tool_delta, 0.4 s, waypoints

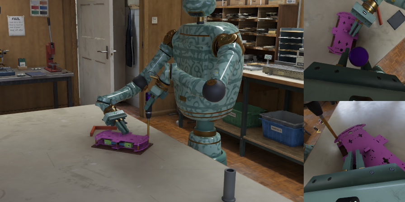R -129 563 1754, 58 56 -60, -72 0 -69, 10. L -16 428 1728, -50 85 19, 36 0 93, 32. Base. Camera 626, 0 23 97, 100 -1 0

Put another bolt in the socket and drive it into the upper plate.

R499500501500500500500 L501500498500499500468 B500500500
